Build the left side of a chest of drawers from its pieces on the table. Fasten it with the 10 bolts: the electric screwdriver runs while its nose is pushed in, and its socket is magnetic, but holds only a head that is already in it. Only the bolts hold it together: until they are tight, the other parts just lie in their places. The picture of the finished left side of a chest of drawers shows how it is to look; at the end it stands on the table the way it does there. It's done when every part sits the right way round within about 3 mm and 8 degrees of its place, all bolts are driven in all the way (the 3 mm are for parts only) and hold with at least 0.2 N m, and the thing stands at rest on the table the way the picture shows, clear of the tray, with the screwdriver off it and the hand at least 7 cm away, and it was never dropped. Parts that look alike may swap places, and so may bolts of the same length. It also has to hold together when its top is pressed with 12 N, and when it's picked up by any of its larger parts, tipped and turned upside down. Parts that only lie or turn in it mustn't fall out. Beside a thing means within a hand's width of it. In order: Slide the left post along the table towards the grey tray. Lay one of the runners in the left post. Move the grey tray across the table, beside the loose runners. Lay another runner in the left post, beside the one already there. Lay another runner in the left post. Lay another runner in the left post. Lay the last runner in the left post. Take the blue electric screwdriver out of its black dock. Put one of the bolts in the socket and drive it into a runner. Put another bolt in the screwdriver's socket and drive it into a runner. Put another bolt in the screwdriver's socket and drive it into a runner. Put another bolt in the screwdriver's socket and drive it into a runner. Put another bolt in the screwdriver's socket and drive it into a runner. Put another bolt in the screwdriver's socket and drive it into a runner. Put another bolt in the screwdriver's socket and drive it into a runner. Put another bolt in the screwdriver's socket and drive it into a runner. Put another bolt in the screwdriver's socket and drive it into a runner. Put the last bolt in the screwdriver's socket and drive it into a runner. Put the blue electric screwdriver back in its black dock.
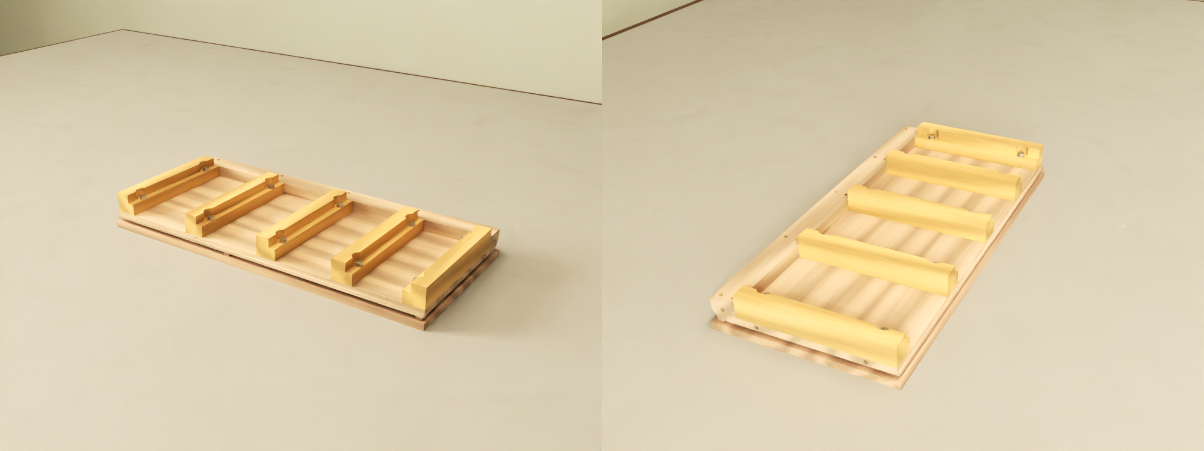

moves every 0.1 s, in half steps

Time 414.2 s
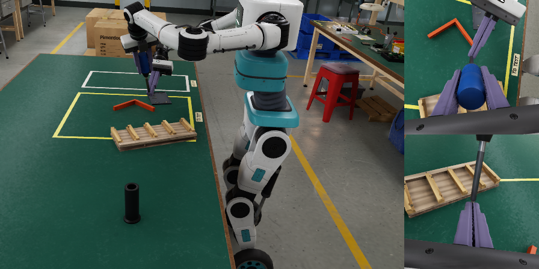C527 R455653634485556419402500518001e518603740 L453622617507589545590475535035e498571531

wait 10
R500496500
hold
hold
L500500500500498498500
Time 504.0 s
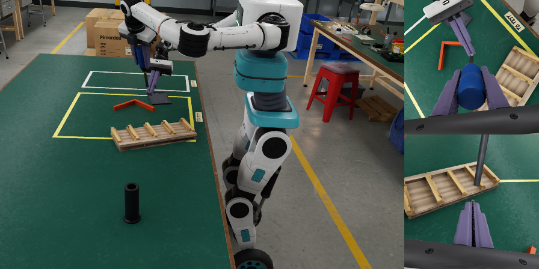C527 R455652633485556418402500518002e520608739 L452616614508589545590513458035e498567530

L502516508
L502518510
L504518510
L502512510
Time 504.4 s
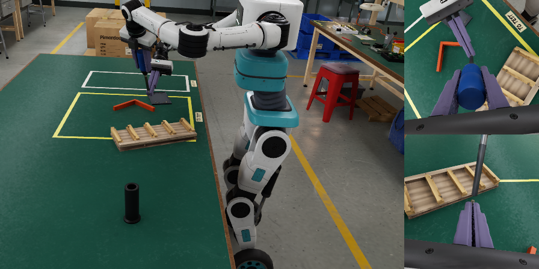C527 R455652633485556418402500518002e520607739 L452620616508589545590513458035e498568531

L500508508
R500498502 L500506504
L502504500
L502502500
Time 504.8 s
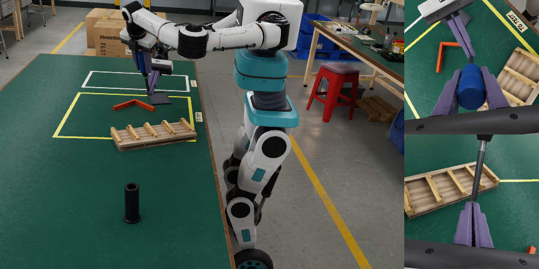C527 R455652634485556418402500518002e520607739 L452621617508589545590513458035e498569531

hold
L502500500500494498500
L502500500498482490500
L502500500498470484500
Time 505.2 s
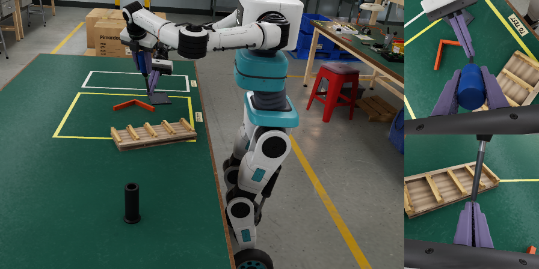C527 R455652634485556418402500518002e520607739 L452622617508589545594508467035e498569531

L502500502498464482500
L502500502496458480500
L502502502496450474500
L502502504496444472500
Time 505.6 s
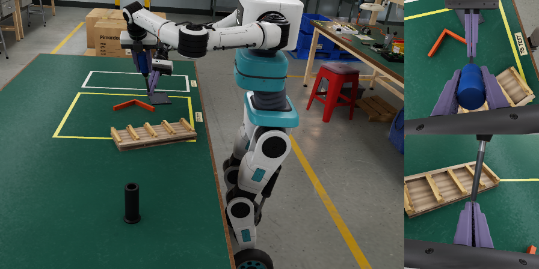C527 R455653634485556419402500518002e520607739 L453622617508589545600490502035e498568531

L502502502494440470500
L502502502494438468500
L502502502494436468500
L502500500494436468500e502484498
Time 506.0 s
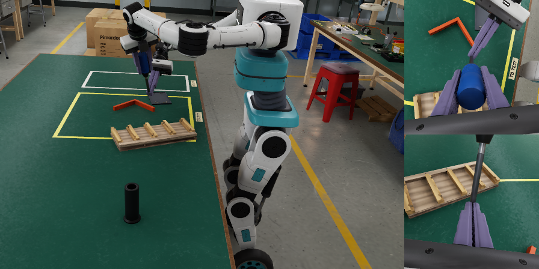C527 R455652634485556419402500518002e520607739 L453622617508589545582469548035e498567531

Re498498504 L502500500494438470500
L502502500496464482500e500492500
Re498508504 L500502500500512506500
L498496500504544524500e500500502
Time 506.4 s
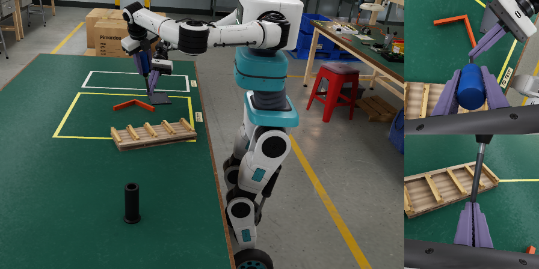C527 R455653634485556419402500518001e520606739 L453622617508589545575465556035e498566531

Re500504502 L500502498504554526500
L498498498504544522500e498502502
L500500500502522512500
hold
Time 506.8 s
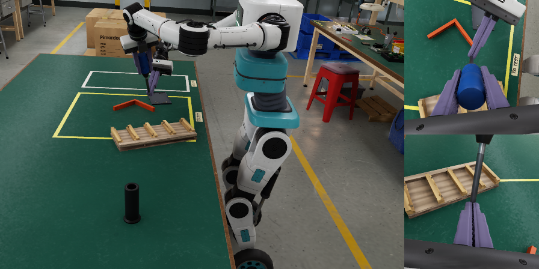C527 R455652633485556419402500518001e519607739 L453622617508589545590474534035e498567531

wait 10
L500500500
hold
hold
hold
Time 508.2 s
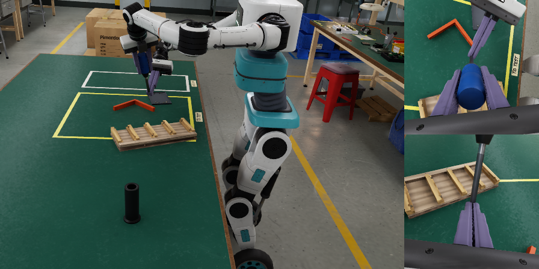C527 R455652634485556418402500518001e519607740 L453622617508589545590474535035e498567531

L500496498498496498500
L500492496498488496500
L500492496498484494500
L498492496498484492500
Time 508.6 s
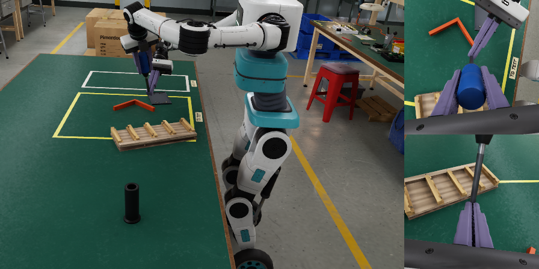C527 R455652633485555418402500518002e519607739 L453622617507589545586471542035e498566530

L498494498498490494500
L500496500
L500498500500506504500
L500498500500516508500
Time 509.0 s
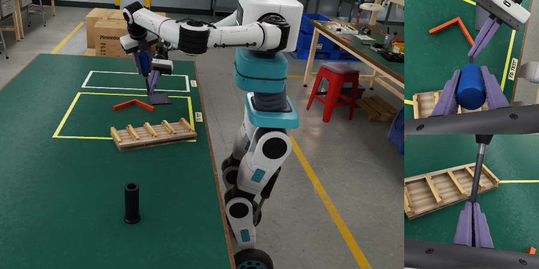C527 R455652633485555418402500518002e520607739 L453622617508589545586471542035e498566531

L500500500502526514500
L500500500502536518500
L500500500504546522500
L500500500504554528500
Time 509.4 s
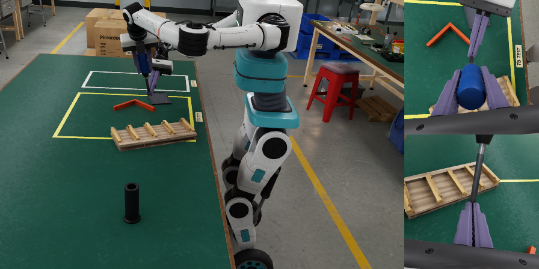C527 R455652634485556418402500518001e520607740 L453622617508589545598485513035e498568531

L500500500504560532500
L498500500506564532500
L498500500506566532500
L498500502504566534500
